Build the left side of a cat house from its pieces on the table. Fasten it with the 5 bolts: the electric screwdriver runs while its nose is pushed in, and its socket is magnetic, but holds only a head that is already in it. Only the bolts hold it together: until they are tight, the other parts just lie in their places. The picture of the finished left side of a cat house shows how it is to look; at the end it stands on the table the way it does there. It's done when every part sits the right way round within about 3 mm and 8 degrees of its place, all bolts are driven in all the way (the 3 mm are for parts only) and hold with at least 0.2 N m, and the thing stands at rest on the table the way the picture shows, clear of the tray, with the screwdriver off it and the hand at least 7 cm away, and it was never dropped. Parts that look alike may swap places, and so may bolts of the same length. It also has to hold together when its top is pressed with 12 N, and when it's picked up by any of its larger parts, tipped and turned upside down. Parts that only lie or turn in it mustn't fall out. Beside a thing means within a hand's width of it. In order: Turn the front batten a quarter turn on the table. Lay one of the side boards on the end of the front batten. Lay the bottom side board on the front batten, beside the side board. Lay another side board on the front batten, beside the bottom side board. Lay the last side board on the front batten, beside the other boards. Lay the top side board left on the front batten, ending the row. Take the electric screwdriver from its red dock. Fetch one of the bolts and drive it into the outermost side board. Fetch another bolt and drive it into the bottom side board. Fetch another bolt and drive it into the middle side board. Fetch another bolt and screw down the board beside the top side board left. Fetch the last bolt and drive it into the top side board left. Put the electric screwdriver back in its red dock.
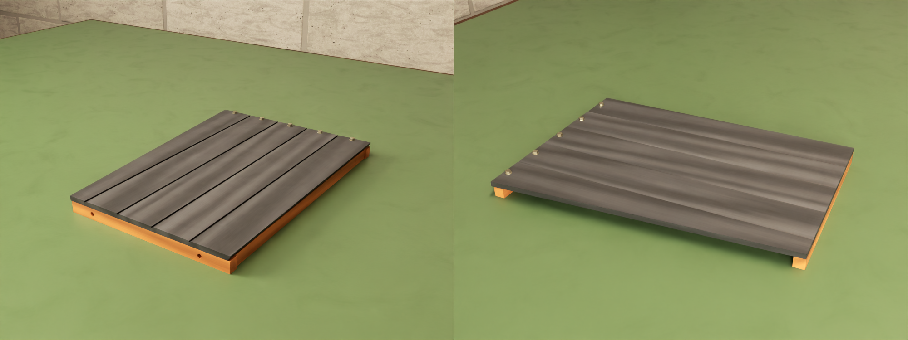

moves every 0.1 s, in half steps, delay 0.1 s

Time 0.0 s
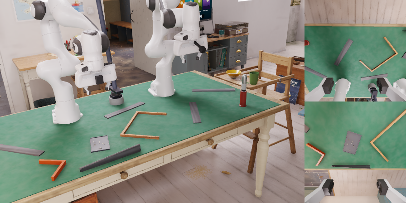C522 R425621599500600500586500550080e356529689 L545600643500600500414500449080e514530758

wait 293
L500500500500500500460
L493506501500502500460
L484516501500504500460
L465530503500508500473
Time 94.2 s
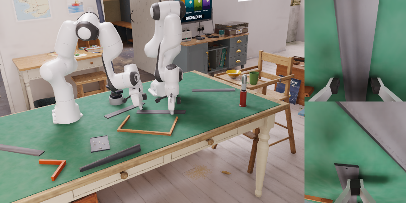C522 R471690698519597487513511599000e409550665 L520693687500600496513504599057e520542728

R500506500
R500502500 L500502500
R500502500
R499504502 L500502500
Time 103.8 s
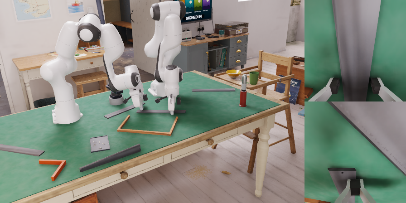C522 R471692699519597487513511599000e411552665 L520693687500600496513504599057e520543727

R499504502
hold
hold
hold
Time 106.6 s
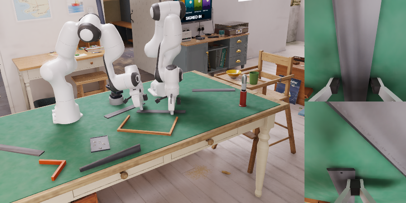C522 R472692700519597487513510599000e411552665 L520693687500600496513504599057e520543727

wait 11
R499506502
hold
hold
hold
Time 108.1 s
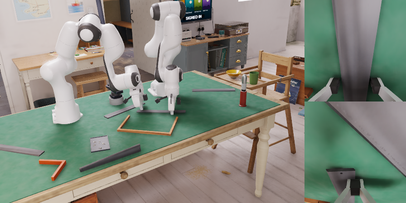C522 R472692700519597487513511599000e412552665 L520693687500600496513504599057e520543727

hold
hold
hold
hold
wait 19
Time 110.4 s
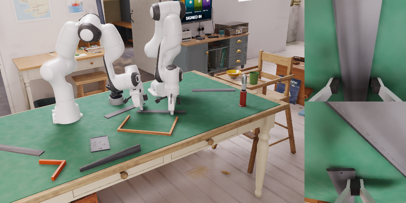C522 R472692700519597487513511599000e412552665 L520693687500600496513504599057e520543727

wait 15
L500502500500500500500
L500502500503500499496
hold
hold
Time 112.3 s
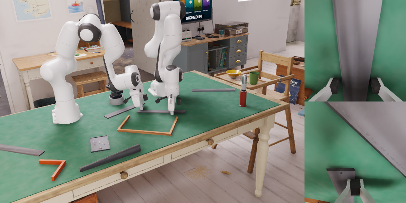C522 R472692700519597487513511599000e412552665 L520694687500600498513502599057e521543727

L499500497497500501496
L498500499500500500500
L500502500500500500496
L501500498
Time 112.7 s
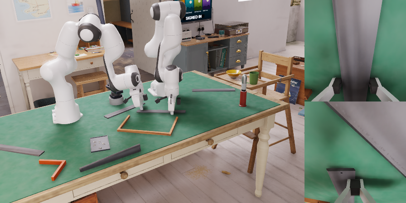C522 R472692700519597487513511599000e412552665 L520694687500600498513502599047e521543727

L500500500500500500496
hold
L501500498500498500496
hold
hold
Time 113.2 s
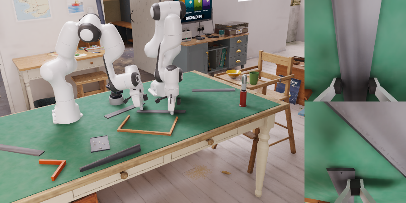C522 R472692700519597487513511599000e412552665 L520694687500600498514502599046e521543727

hold
R496500500
R493492501
R491480496 L500496500
R489470486 L499492502
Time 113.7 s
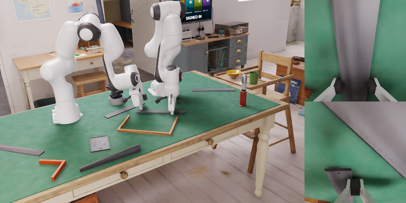C522 R471691700519597487513510599000e411552665 L520694687500600498513502599046e521543727

R482458473 L500482500
R476450462 L502476501
R476446457 L500464500
R477452460 L499458502
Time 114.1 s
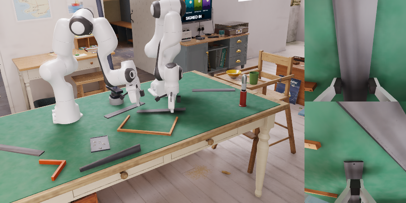C522 R467681694520597487513511599000e402544666 L520689687500600498513502599046e521540731

R482462473 L500462500
R486476482 L500476500
R493490492 L499490502
hold
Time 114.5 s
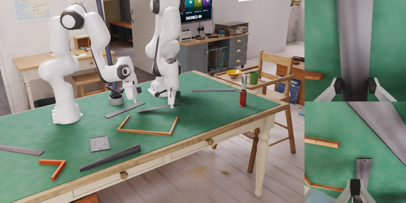C522 R463674689519597487513510599000e391538669 L520683687500600498513502599045e521535741

R500500500 L500500500500502500496
hold
hold
hold
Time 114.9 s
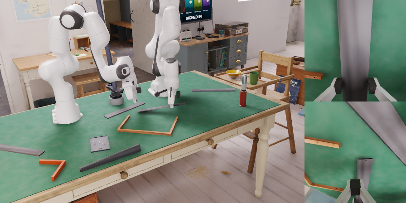C522 R463674689519597487513510599000e391537669 L520683687500600498513502599041e521535742

hold
hold
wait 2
L500500500500500500503
hold
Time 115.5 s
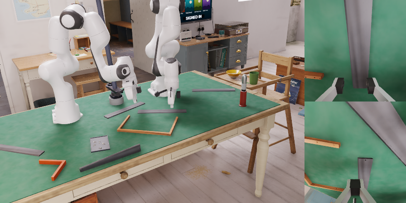C522 R463674689519597487513510599000e391537669 L520683687500600498513502599041e521535742

L500500500500500500496
hold
hold
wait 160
L500492500
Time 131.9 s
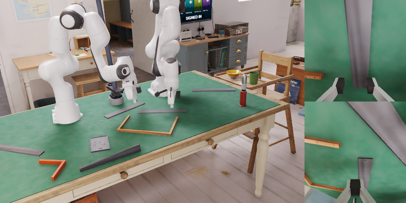C522 R463674689519597487513510599000e391537669 L520683687500600498513502599039e521535742

L500482500
L506468501
L517456506
L537452511
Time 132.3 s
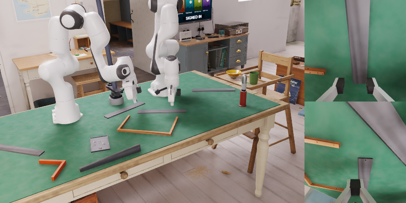C522 R463674689519597487513510599000e391537669 L521678687500600498513502599039e518533746

R500500500500500500540 L556456518
R506502501502500501540 L574460522
R516504503503500504540 L584460523
R533506505504500506540 L589460523503498499500
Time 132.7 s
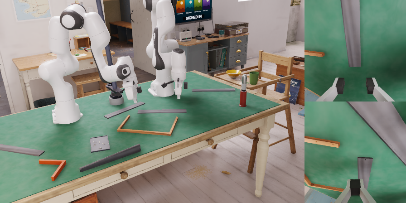C522 R464674689519597488513510599000e391537669 L534669691500600498514502599039e510530758

R548508507506498510540 L591460524
R566514510510498516540 L591460524
R579520511512498517540 L588462520
R577518511510500516540 L577466519503500499500
